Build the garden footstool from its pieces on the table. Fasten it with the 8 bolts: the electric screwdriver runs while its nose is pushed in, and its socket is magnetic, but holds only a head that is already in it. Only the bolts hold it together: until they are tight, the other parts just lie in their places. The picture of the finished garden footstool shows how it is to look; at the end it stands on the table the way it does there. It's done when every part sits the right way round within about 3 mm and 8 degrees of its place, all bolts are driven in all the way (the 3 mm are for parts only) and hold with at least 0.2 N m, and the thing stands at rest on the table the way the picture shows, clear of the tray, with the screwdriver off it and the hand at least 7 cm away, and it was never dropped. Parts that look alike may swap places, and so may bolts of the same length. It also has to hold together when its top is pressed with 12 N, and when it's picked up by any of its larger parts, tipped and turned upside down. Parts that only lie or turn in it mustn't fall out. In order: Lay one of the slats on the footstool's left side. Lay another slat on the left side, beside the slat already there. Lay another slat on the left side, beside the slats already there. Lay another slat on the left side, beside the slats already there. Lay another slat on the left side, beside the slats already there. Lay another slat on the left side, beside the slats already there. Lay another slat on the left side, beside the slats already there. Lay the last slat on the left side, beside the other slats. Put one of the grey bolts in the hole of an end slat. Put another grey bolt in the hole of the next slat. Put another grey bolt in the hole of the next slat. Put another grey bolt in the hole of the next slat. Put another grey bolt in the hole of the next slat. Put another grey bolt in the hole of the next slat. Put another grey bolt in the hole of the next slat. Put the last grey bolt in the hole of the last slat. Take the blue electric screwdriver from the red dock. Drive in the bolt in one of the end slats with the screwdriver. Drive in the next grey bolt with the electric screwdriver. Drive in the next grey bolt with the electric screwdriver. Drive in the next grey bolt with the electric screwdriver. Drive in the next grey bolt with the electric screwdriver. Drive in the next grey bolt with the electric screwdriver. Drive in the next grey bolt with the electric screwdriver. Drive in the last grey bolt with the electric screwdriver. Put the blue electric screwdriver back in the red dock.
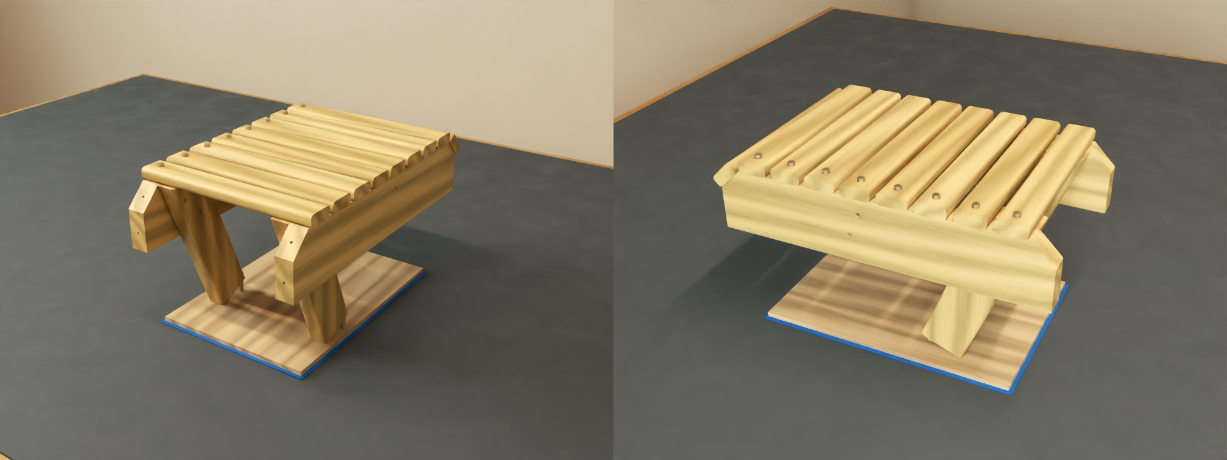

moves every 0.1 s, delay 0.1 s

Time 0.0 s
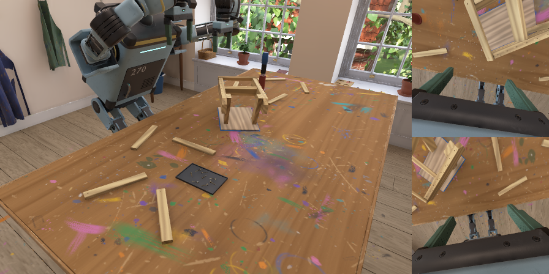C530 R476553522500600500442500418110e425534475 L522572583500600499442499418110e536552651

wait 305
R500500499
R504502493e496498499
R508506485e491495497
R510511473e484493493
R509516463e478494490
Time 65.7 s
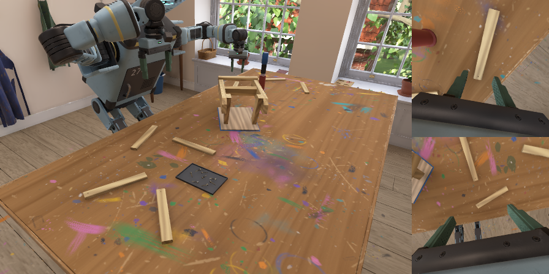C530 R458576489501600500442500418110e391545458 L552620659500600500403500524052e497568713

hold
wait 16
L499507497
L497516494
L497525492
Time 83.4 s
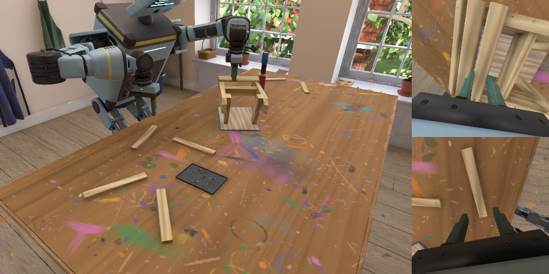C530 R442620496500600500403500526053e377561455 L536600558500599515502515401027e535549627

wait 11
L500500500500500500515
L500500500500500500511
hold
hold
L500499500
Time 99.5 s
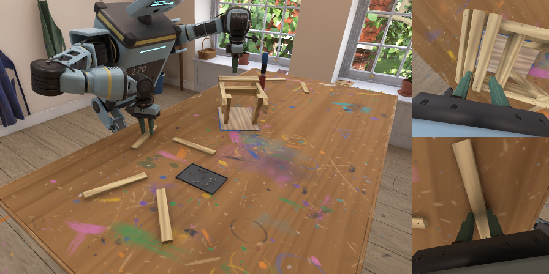C530 R442641492500600500403500526027e376569455 L536589558500599515502515401038e533544626

R507484508
R511479515
R515476521
R518475525
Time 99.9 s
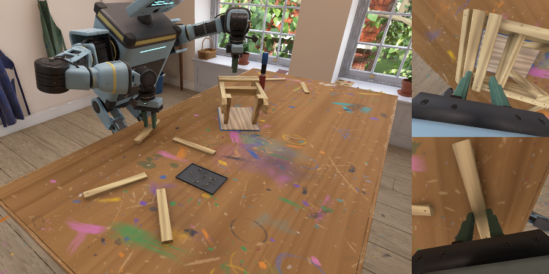C530 R446632498500600500403500526027e383566455 L536589558500599515502515401038e533544626

R519476527e536486503
R518479525
R516483521
R513489516
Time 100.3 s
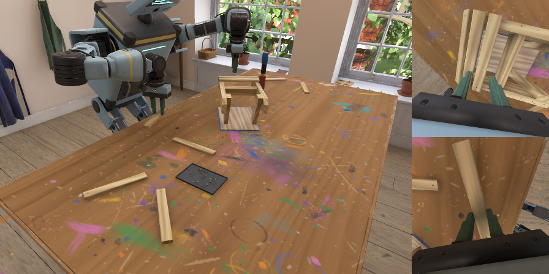C530 R454623509500600500403500526027e398561456 L536589558500599515502515401038e533544626

R509493511
R504497506
R501499502
hold
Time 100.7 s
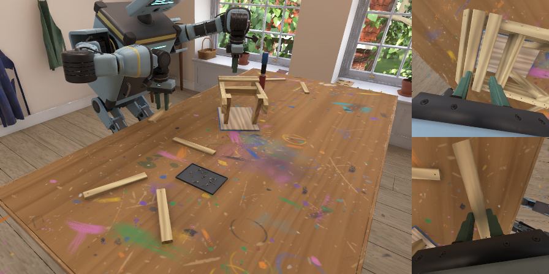C530 R456621512500600500403500526027e402560457 L536589558500599515502515401038e533544626

hold
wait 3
B507503500
B521508500
L503502499500500501500 B536513500
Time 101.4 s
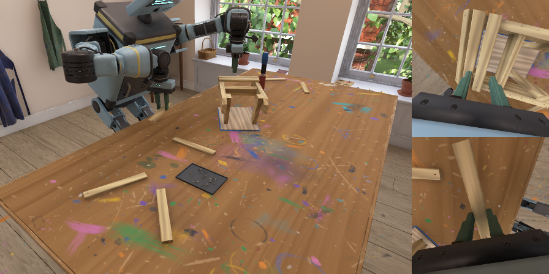C530 R457621512501600500403501526027e405560456 L537589557500599515502515401038e537544625

B546516500
L503502499 B549517499
B545516499
B535513500
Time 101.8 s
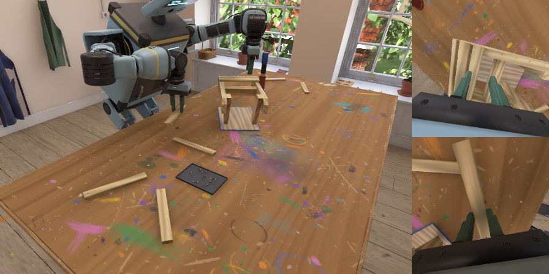C530 R478621506500600501403500526027e426560450 L558590551499599515501515401038e558544619

B521508500
hold
hold
hold
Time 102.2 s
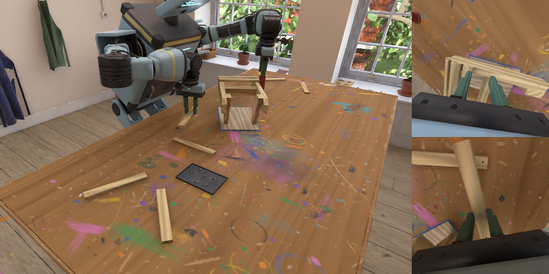C530 R486621504500600500403500526027e432560449 L566590549499599515501515401038e563544617

hold
hold
hold
hold
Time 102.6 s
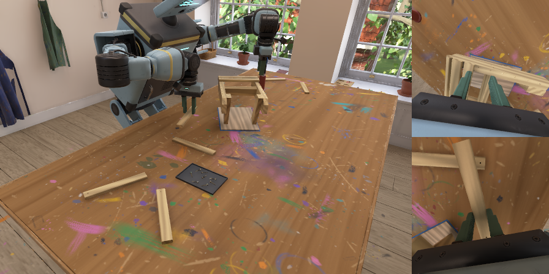C530 R486621504500600500403500526027e431560449 L565589549499599515501515401038e563544617

hold
hold
hold
hold
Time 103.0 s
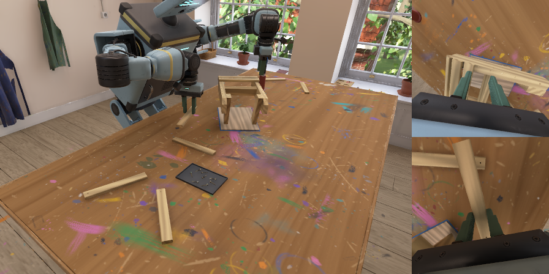C530 R486621504500600500403500526027e431560449 L565589549499599515501515401038e563544617

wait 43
R501494501 L503498504
R503485502500499500500 L507495511e501495511
R507474506501493500500 L512494521499500500500e500489523
R511466511501484500500 L517495531497500500500
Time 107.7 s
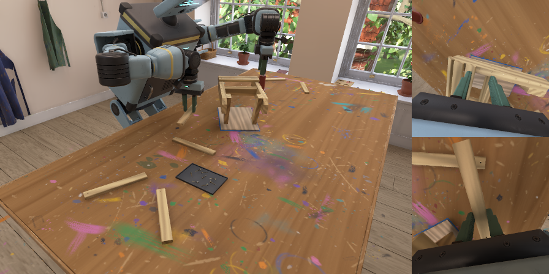C530 R487617504500600501403500524027e433557450 L567588552499599514501514401038e563542622

R515462515502475500500 L522498538497500500500
R520460517503470499500 L526499540496500500500e502504543
R523466519503468499500 L527501541496500500500
R525472522503467499500e530487515 L527500541496500500500
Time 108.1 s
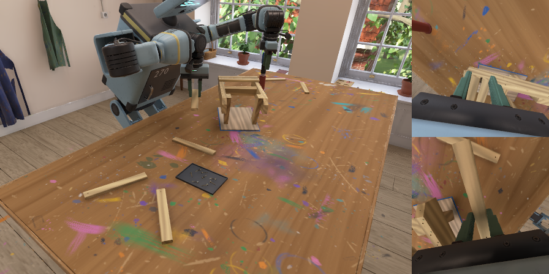C530 R494600511500600504401501485027e442551454 L577587569500600509501509400038e564544641

R527479525503467498500 L526501541496500500500
R529485525503468497500 L525501541496500500500
R529491525503468497500 L523502539497500500500
R529493526503467497500 L522502535497500499500e493506529
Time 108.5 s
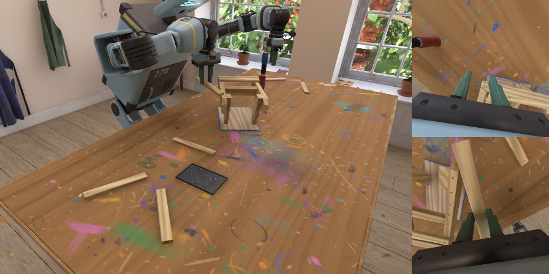C530 R506592522500600509420505440027e456549462 L588588587500600503501503400038e562549657

R530496528503467496500 L518501529
R532499530503468496500 L513500522499500500500
R534502530503468496500 L508501513
R536503530503468495500 L504500506
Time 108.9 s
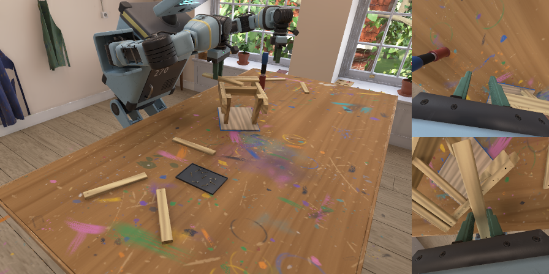C530 R519590535499599513458512410027e470552473 L595588598500600500501500400038e560550665

R534506529503471495500
R530508527502476495500
R524510520501484496500
R517513513501492498500
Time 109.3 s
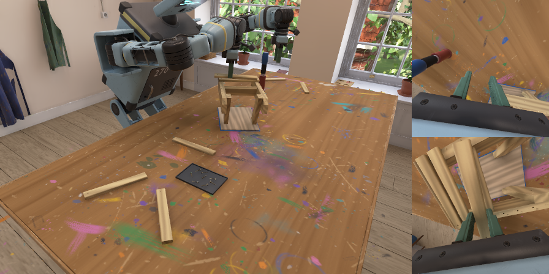C530 R533593547500599517498517401027e481555485 L596588599500600500501500400038e560550665

R509511506
R503505502
R500501500
hold
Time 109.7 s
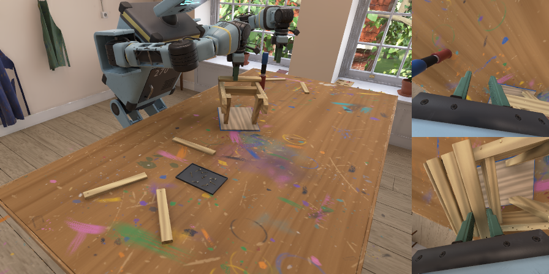C530 R537597550500598517502517402027e482557487 L596588599500600500501500400038e560550665

hold
hold
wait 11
R500502500499500500500
R499504500
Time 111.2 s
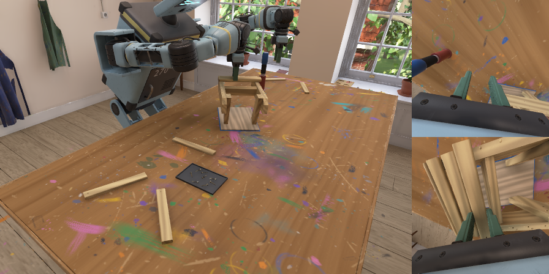C530 R537597549500599517502517401027e482557487 L596588599500600500501500400038e560550665

R499505501
R500505500
R500505500
R500505500
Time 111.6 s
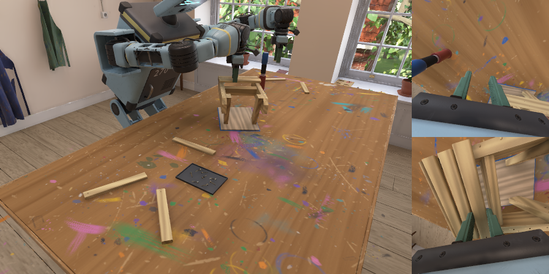C530 R536599550500599516502516401027e482558487 L596588599500600500501500400038e560550665

R500504500
R500504499
R500504499
R500504499
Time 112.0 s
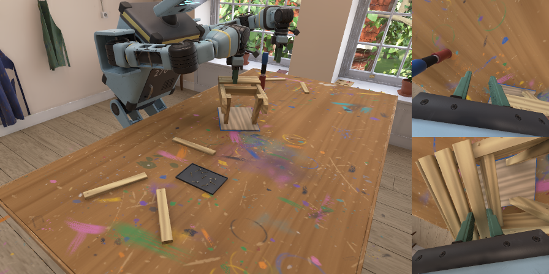C530 R536600550500599517502517401027e482559486 L596588599500600500501500400038e560550665

R500500500
hold
hold
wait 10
R500500499500500500514
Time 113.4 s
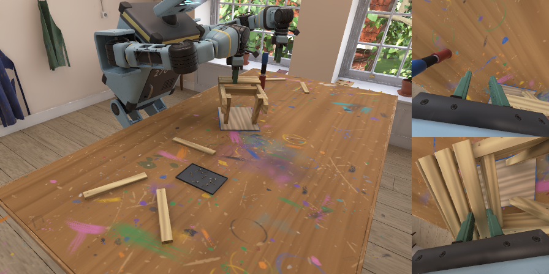C530 R536600550500599516502516401027e482559487 L596588599500600500501500400038e560550665

R499500499500500500511
hold
hold
hold
R500498500
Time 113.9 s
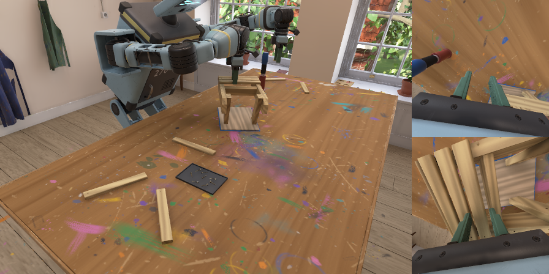C530 R536600549500599516502516401038e482559486 L596588599500600500501500400038e560550665

R501495500
R501490500
R500485500
R499481499
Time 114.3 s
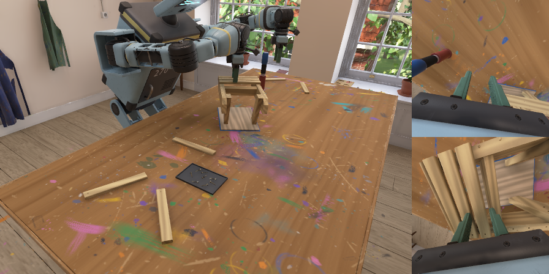C530 R536596549500599517502517401038e482557487 L596588599500600500501500400038e560550665

R499478498
R500483498
hold
R500499500
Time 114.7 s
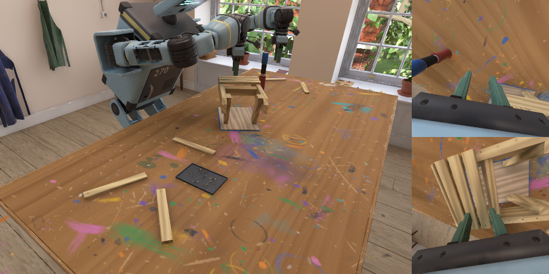C530 R536590549500599516502516401038e482553487 L596588599500600500501500400038e560550665

hold
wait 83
R499499498
R494495492
R488494484499502500514
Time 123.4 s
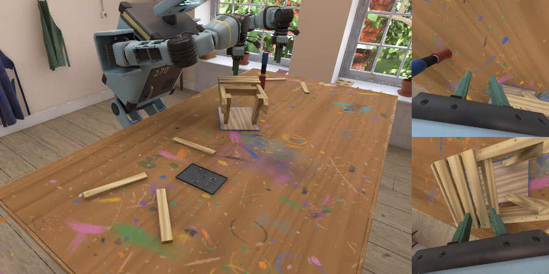C530 R535589547500599516502516401038e481553486 L596588599500600500501500400038e560550665

R480498474499504501500
R474503465499505501500
R471508461498507501500
R471510460497508502500
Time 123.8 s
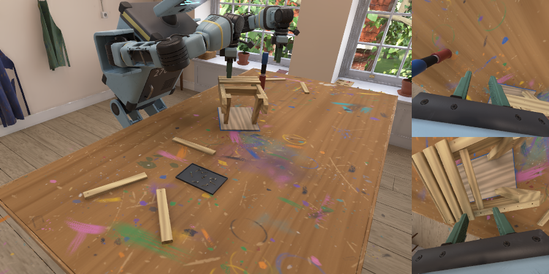C530 R525590533501599514494514401052e471555473 L596588599500600500501500400038e560550665

R471510460497509502500e467503470
R471511461497509502500
R470513461497510501500
R470515461497510502500
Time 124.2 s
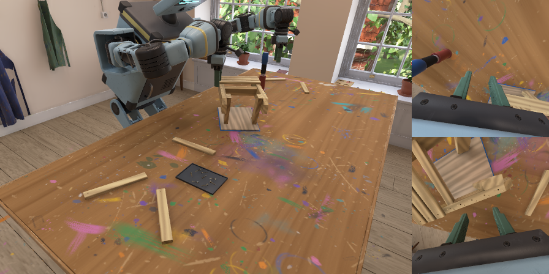C530 R512595516501600510479510403052e456557460 L596588599500600500501500400038e560550665

R471515461497510502500
R471517462497510501500e459507480
R471519462497510501500 Le500502500
R472519462497510501500
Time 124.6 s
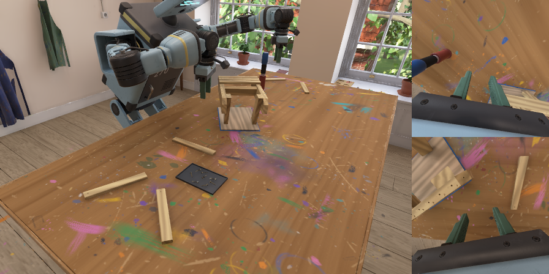C530 R499603499500600505465505407052e438561451 L596588599500600500501500400038e560551665

R473521462497509500500
R472526463498509501500
R474525465498508501500
R476524469498507500500
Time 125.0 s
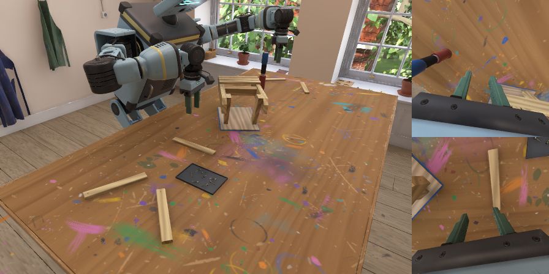C530 R488613483500600502452502412052e419566447 L596588599500600500501500400038e560550665

R480522475498505500500
R485517482498503500500
R493509491
hold
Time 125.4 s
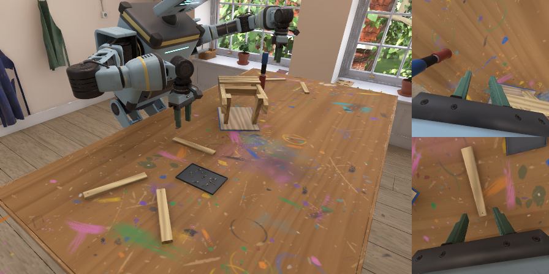C530 R481620475500600500448500415052e409569447 L596588599500600500501500400038e560550665

R500500500
hold
hold
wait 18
R501503500
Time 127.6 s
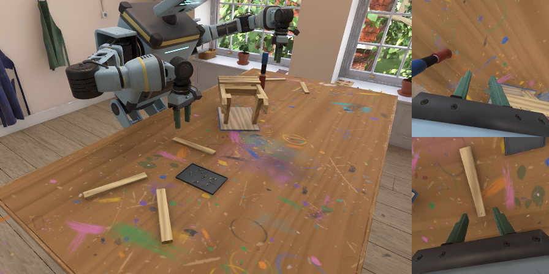C530 R481620475500600500448500415052e409568447 L596588599500600500501500400038e560550665

R504510500
R506518500
R506525499
R505528497
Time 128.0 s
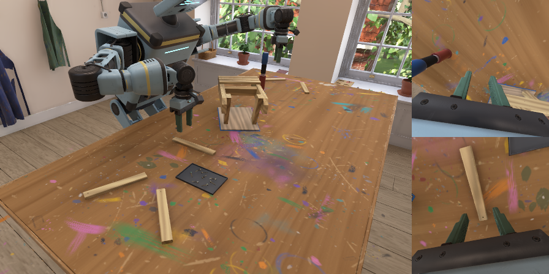C530 R483627474500600500448500415052e411572447 L596588599500600500501500400038e560550665

R505526496
R505522497
R504518499e504503500
R503513499
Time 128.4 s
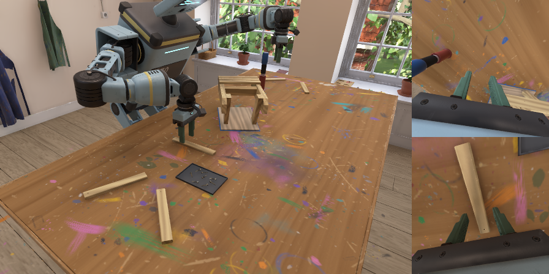C530 R485637473500600500448500415052e413575447 L596588599500600500501500400038e560550665

R502509499
R501507499
R500505499
R500504500
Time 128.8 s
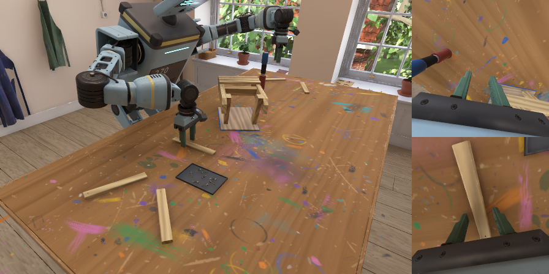C530 R486640473500600500448500415052e413576447 L596588599500600500501500400038e560550665

R500503500
R500502500
hold
hold
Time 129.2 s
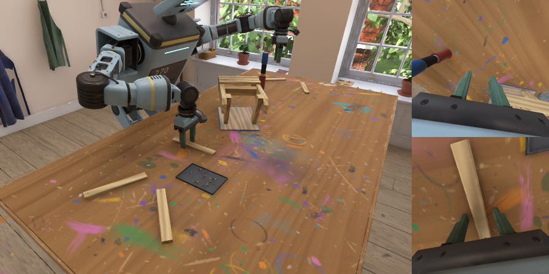C530 R486641473500600500448500415052e413576447 L596588599500600500501500400038e560550665

R500500500500500500460
R500500500500500500460
R500500500500500500460
R500500500500500500463
hold
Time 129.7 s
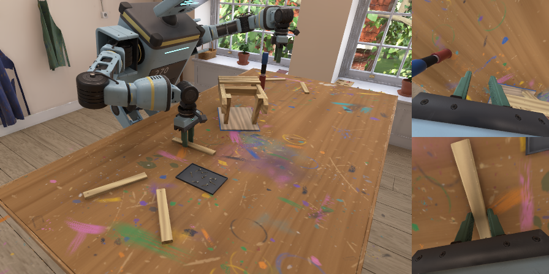C530 R486641473500600500448500415028e413576447 L596588599500600500501500400038e560550665

hold
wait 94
R501493501 L503498505
R501483502 L508496512500500500514
R503470505501498500500 L514499522
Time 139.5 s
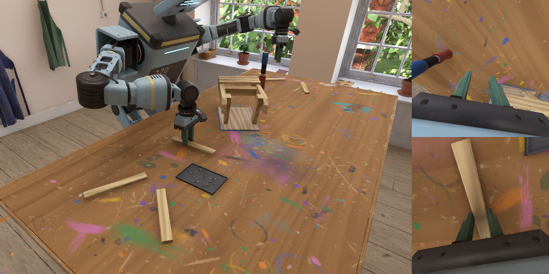C530 R486638473500600500448500415027e414575447 L597587601500600500501500400040e559550666

R504460507502496500500 L520506531500499500500
R506455509502495500500 L523511536
R508453512502494501500 L524514538500499500500
R510453514502493501500e518480501 L523515540e493505516
